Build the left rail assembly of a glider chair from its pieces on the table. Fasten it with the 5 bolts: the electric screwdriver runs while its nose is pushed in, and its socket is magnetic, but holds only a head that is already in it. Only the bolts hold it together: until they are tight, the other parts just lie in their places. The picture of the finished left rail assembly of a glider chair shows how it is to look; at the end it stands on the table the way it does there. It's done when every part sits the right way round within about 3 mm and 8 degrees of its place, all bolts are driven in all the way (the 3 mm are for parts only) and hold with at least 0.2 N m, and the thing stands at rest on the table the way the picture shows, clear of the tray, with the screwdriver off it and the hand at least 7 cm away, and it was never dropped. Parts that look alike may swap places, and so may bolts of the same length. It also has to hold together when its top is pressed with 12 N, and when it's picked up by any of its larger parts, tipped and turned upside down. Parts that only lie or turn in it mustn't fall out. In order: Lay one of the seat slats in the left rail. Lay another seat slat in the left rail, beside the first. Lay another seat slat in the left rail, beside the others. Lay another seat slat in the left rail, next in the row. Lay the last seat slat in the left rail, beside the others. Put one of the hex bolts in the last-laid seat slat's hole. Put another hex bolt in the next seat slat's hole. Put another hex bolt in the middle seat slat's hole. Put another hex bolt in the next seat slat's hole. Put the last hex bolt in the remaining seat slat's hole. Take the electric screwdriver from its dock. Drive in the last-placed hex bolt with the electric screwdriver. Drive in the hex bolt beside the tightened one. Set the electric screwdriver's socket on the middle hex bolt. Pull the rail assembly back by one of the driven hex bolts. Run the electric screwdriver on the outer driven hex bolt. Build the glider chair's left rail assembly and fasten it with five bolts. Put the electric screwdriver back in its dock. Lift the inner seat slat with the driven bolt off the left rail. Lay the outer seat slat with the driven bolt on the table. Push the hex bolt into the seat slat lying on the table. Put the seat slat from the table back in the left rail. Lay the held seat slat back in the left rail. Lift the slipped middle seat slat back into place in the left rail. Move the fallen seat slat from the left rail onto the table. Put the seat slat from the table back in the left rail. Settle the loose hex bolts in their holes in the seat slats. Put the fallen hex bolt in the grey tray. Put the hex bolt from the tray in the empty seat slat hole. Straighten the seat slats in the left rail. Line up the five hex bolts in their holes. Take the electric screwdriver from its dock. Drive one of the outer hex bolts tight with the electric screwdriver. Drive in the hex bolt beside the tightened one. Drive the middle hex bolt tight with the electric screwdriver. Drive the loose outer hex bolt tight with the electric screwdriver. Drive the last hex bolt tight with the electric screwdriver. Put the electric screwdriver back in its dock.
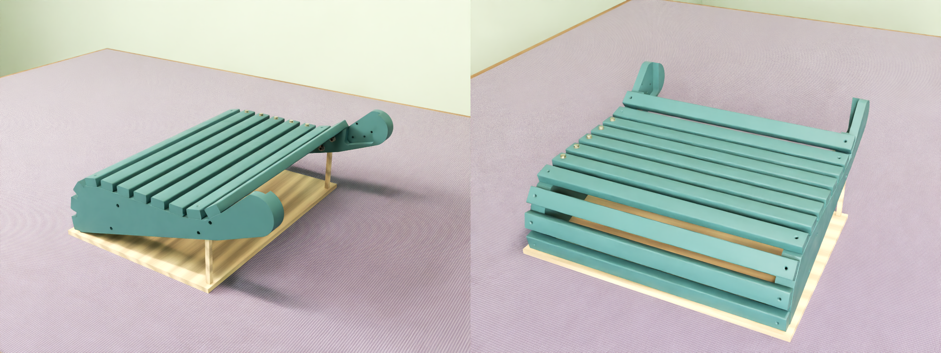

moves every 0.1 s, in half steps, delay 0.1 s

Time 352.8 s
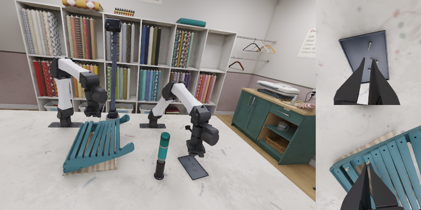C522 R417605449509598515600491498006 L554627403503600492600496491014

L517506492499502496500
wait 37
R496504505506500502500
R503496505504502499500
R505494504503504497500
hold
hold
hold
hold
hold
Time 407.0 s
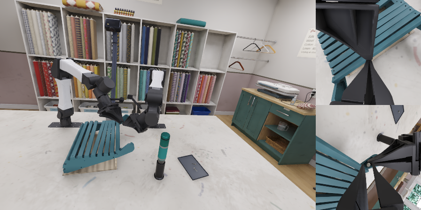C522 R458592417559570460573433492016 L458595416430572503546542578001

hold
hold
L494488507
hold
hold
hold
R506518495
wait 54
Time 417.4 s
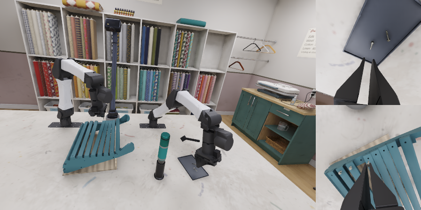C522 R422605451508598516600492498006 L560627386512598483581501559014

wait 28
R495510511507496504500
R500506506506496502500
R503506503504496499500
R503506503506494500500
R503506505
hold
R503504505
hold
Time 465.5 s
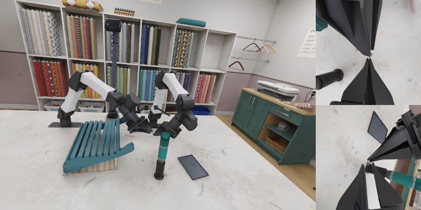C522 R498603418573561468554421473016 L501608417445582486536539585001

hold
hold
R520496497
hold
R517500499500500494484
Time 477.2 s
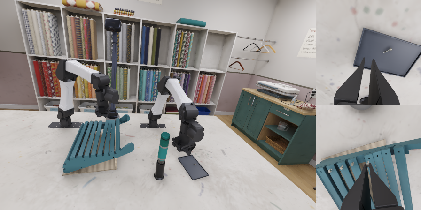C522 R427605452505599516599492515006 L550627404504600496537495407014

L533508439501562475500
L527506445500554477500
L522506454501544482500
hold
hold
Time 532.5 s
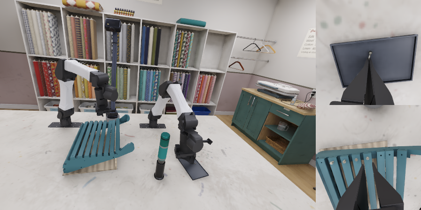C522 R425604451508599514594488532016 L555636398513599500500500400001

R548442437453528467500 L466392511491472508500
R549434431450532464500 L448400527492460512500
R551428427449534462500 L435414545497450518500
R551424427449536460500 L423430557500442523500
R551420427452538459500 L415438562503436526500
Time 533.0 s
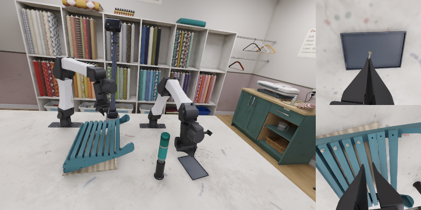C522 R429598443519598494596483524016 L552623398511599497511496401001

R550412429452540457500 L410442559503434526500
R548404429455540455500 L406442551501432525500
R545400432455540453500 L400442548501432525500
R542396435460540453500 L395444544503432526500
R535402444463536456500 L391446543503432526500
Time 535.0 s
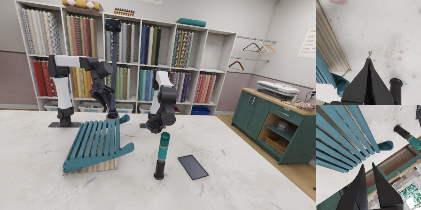C522 R438580427537578450591458502016 L495606419461592505587539468001

L371460514534444533500
L373458515536444534500
L378458512538446532500
L380458511542448533500
L391462508541454531500
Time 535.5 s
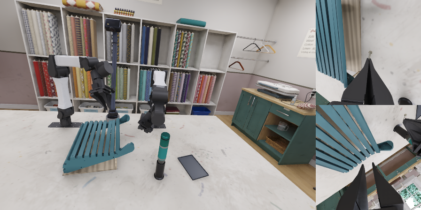C522 R438580427537578450591458502016 L476602421446584509584554499001

L405466505538460528500
L420472503535466523500
L429478500534470520500
L429482500537470521500
L422482502544468521500
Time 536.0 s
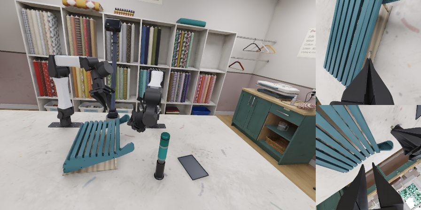C522 R438580427537578450591458502016 L462597422434574512574562526001

L414480502551468523500
L408478502557466525500
L408474500559466526500
L415476500562468524500
L427478499558472523500
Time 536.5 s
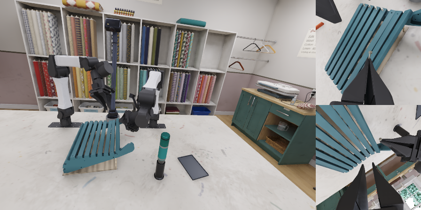C522 R438580427537578450591458502016 L451594423425565516563561548001

L440480497551476519500
L456484495539482516500
hold
hold
hold
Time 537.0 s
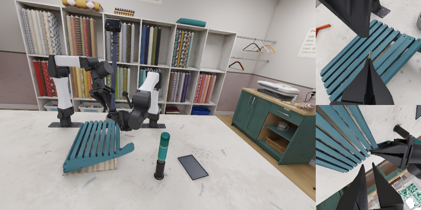C522 R438580427537578450591458502016 L442590423418554520551553568001

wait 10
R509468497495502488500
hold
hold
hold
hold
hold
hold
hold
hold
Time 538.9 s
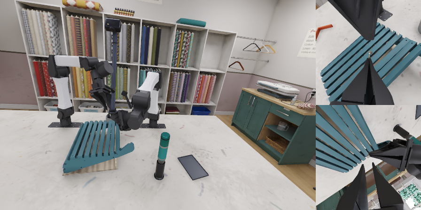C522 R438580427538578450591458502016 L441589422417552520549551570001

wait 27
R508488494498500493500
R509518492502498499500
R512536489503498503500
R517548484505498504500
R520556483
R520556481
R522546483
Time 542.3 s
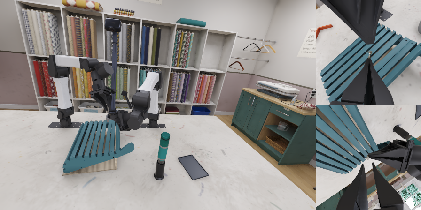C522 R439582426537578450591458502016 L441589422417552520549551570001

R519534487502496501500
hold
R511518491
hold
hold
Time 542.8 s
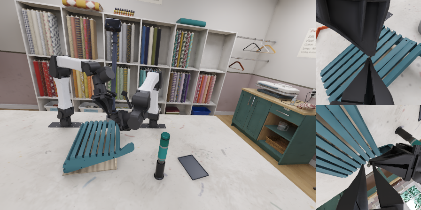C522 R441586424537579451591458502016 L441589422417552520549551570001

R506518495
R506518495501498502484
hold
hold
hold
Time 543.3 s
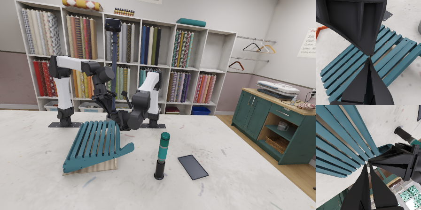C522 R441586423538579451591458502006 L441589422417552520549551570001

hold
hold
hold
hold
hold
hold
hold
hold
hold
hold
hold
R505518497
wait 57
L496508501508500502514
L496508501508500502513
L498504499506500502500
R506516500 L504498493503498503500
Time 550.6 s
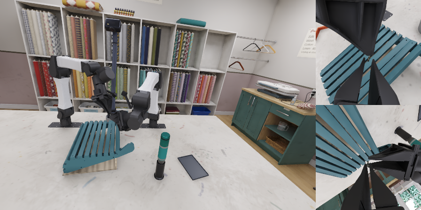C522 R441586423538579451591458502006 L441590422417552520549551570014

L516492488499498502500
L534490483499500498500
R503518503505498504500 L555490485493500494500
R499520510508496507500 L575496493484500489500
R496524520514496508500 L584512504478500483540
R495528532520494510500 L578530512475502480540
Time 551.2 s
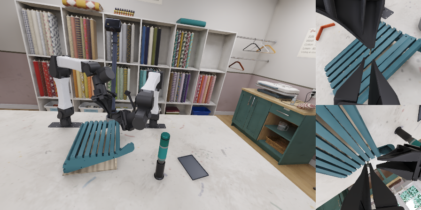C522 R441586424538579451591458502006 L447588420417553517548553570014

R494530540526492512500 L566538515469504478540
R493530546528492512500 L558544517467504478523
R492532554533490514500 L554554508461504476500
R488536567541488516500 L561566497454504472500
R484540583549486519500 L570578489447504468500
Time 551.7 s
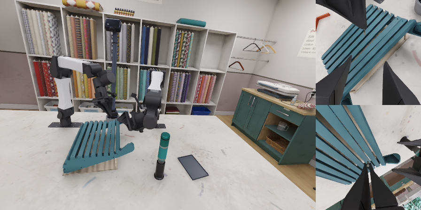C522 R440591429535585461593463502006 L457594422422562510553556564062

R478542596556486523500 L579586479440502464500
R471542604561486526500 L583586472437502459500
R468536609565488527500 L582582462435502458500
R468528609565490527500 L581576453434502456500
R469520604563492527500 L579572444434500456500
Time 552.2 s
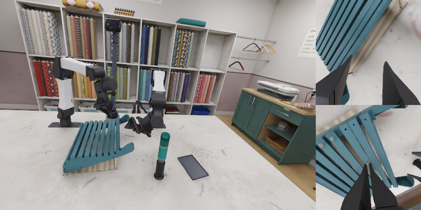C522 R436598441526596487597474501006 L467606421434575493563560550062

R473518590557496525500 L581566438434500454500
R483522570547498524500 L582556434434498454500
R491524552537500521500 L582546428434498454500
R496522534526500518500 L582538426434496454500
R501518523 L581528424434496454500
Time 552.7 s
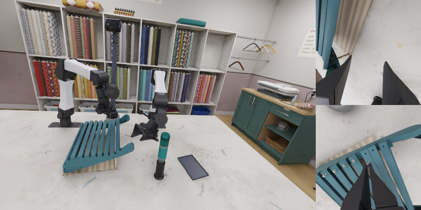C522 R432603452513598512599487498006 L478616414450581470575558533062

L579520423436494454500
L579512423436494454500
L579502421436494454500
L578492421436494454500
L578482421436492454500
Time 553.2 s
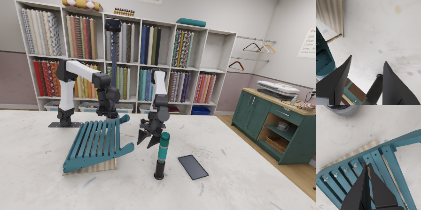C522 R432604453509598516600491498006 L488621405468578447585548519062

L575472422434492454500
L574462426434492454500
L571454429434492454500
L565444434436492454500
L560436436436492454500
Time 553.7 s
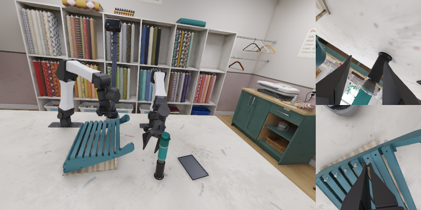C522 R432604453509598516600491498006 L497619396485565426594534510062

L552430442436494454500
L546426449436494454500
L542420458437494452500
L537416465437494452500
L531412472439494453500
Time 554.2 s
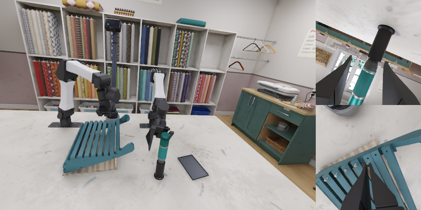C522 R432604453509598516600491498006 L505612389499544410599515506062

L528412477442494458500
L523418484449494462500
L520430489458496471500
hold
hold
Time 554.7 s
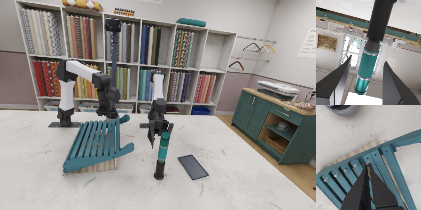C522 R432604453509598516600491498006 L508603386506521402600498506062

hold
hold
hold
hold
hold
hold
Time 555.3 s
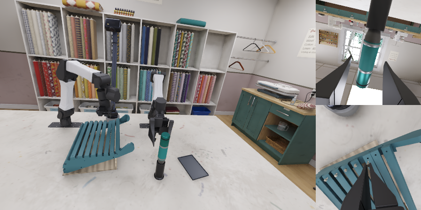C522 R432604453510598516600491498006 L509600385507515401600495507062

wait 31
R503496505503500497500
R499494504502500492500
R498496501501500488500
R498496501501500484500
R498496501
R502492501499498481500
hold
hold
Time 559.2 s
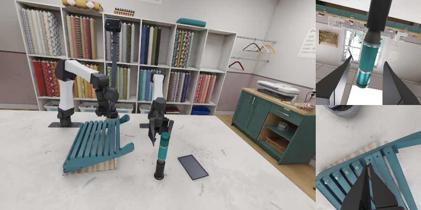C522 R431605454513598516599487498006 L509600385507515401600495507062

R504494499
hold
hold
hold
hold
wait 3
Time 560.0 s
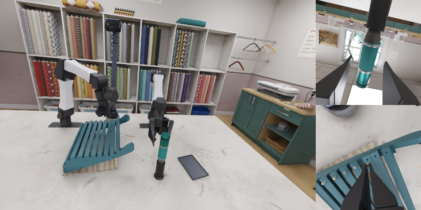C522 R432605453516597516599484498006 L509600385507515401600495507062

hold
hold
hold
hold
hold
hold
hold
hold
hold
hold
hold
hold
hold
hold
hold
hold
hold
hold
hold
hold
hold
hold
hold
hold
hold
hold
hold
hold
R498492499499500496500
R499490496497500495500
R497488495495500496500
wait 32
R499498496498500499500
R502514499501500504500
R502522499504500507500
R502528499505500510500
R502532499505500512500
R502532499505500512500
R502526499
R502522499504500507500
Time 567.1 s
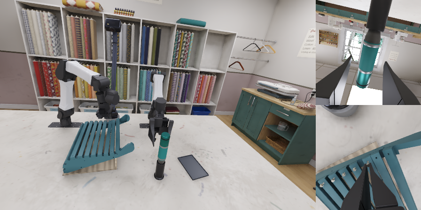C522 R432608453512598518599488498006 L509600385507515401600495507062

R501518498
R501518498
hold
hold
hold
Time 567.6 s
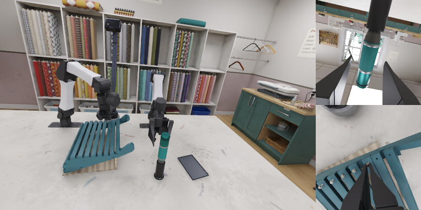C522 R432610453510598519599490498006 L509600385507515401600495507062

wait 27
R499506498499498502500
R497502495496494499500
R495502494494490498500
R493502494494486498500
R493502494494484498500
R494502492494484498500
R494502492
hold
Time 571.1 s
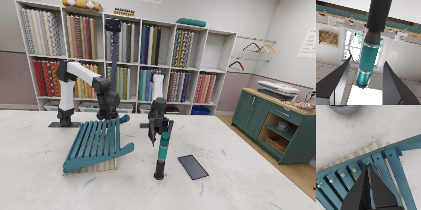C522 R432610453510598518599489502006 L509600385507515401600495506062

hold
hold
hold
hold
hold
hold
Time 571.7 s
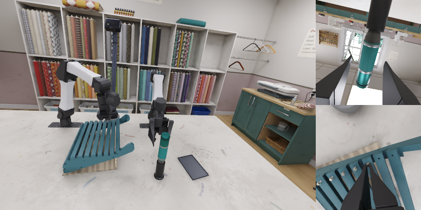C522 R431610453510598518599489506006 L509600386507515401600495506062

hold
hold
hold
hold
hold
hold
hold
hold
hold
hold
hold
hold
hold
hold
hold
hold
hold
hold
hold
hold
hold
hold
hold
hold
hold
R501498498498496499500
R501496502501496496500
R503494505503496497500
R503494505503494497500
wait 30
R501498502
R502506501504500501500
R501514498503500505500
R502518499504500507500
R502522499 L501490502495498496500
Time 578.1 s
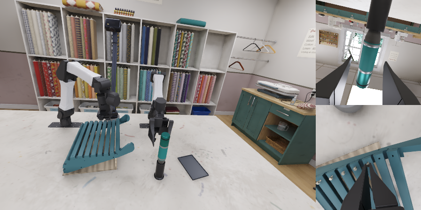C522 R431610453510598518599488508006 L509600386507515401600495506062

R502520499504500507500
hold
L501490502
hold
hold
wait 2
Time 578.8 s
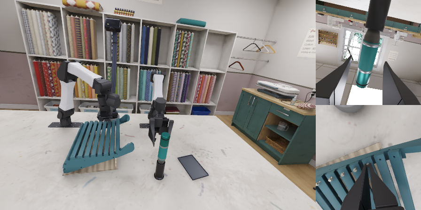C522 R431611453508598519599490507006 L509600386508515401600495507062

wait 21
R502508499501500502514
R504502499500500500506
R504498499
hold
R505492497499500498500
R505478497496500493500
R502462499494500486500
R501442498492500479500
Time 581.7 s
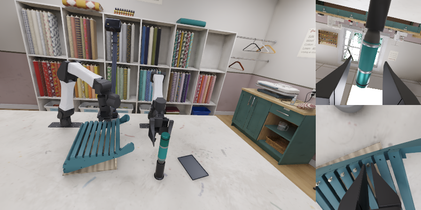C522 R431611453508598519599490507012 L509600386508515401600495507062

R498428499489500474500
R498432499
hold
hold
hold
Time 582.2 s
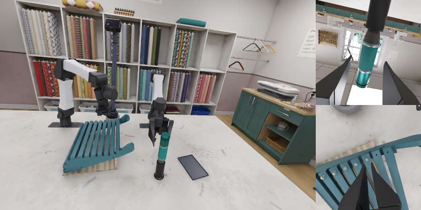C522 R431603453518597514598481508012 L509600386508515401600495507062

hold
hold
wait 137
R498492499501500498540 L502488501
R494492498506504500540 L502486486
R491494495515508500540 L505484470
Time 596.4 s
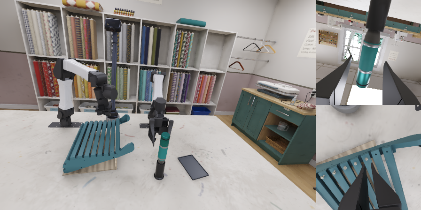C522 R431603453518597514598481508023 L509600386508515401600494507062

R486496490525514501528 L508486452494500498500
R480498484537522501500 L511490434
R477496479548528501500 L514488423
R475494480554532499500 L514488423
R474494482559534499500 L513488429
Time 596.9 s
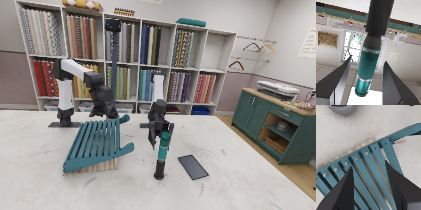C522 R429602449522595522598479496062 L510602379508516402600494507062

R475494484562534495500 L513486435
R478490483562534493500 L511484449
R483486480562536489500 L507482460
R484484477560536486500 L507482471
R486482475560538486500 L504482478492502498460
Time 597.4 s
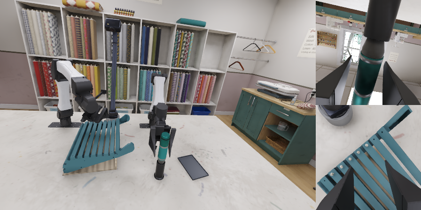C522 R425601442531586541593481470062 L511603372508515402600495507062

R486480471559538484500 L505482483493502496460
R486478469557540483500 L505484485493502496460
R484478464558542482500 L502484486494502498490
R483476459556542481500 L502484486494502498490
R482476455554542480500 L502484486494502498490
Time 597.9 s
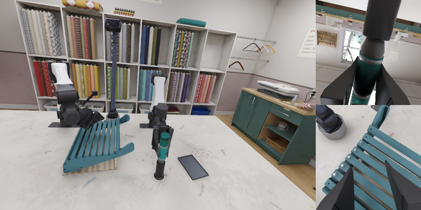C522 R422598436548570553583485446062 L511602371508515401600494508038

R483476451552542480500
R488478457545536480500
R491480466539530482500
R496484478529522486500
R499488489
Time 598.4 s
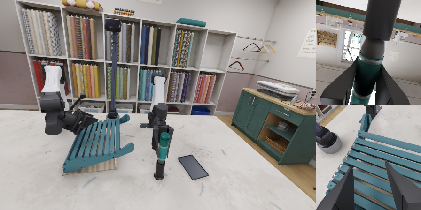C522 R419596427564554554568492427062 L511602371508515401600494507038

hold
hold
hold
hold
hold
hold
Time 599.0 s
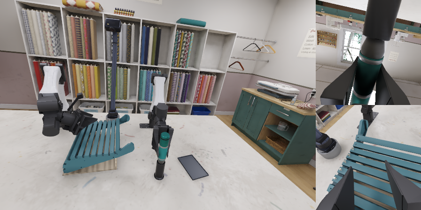C522 R419594426568550554565493425062 L511602371508515401600494507038

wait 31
L502476486492502498500
L504462487488502497500
L504434487482500497500
L503400482472500496500
L504368480466500494500
L504338480462500495500
L504310480460500494500
L501284484
L501268488
L501264490
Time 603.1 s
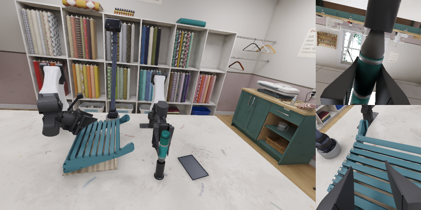C522 R419594426568549554565493425062 L511598371508515402600494507038

L499270496460500494500
L495280503464500496500
L480300517469500499500
L461318534472500502500
L445344551474500503500
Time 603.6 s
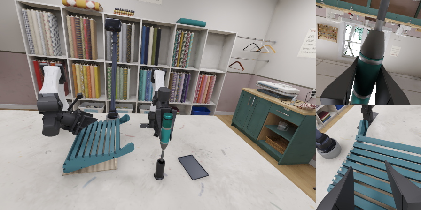C522 R419594426568549554565493425062 L511577370508510401600494507038

L434374562476502503500
L435400566478502504500
L440424564480500505500
L433440572481502507500
L417452584481504507500
